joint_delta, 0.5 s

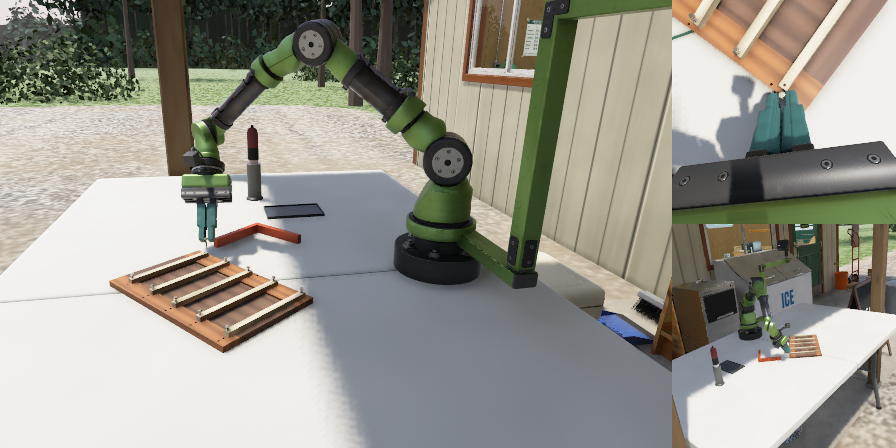R joints 23 46 -11 85 15 82 21, 440 -133 45, 5 52 -85, 99 -11 0, 6. Camera 393 787 382, -22 -92 -33, -97 22 2

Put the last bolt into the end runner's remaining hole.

R488498502509511486511494
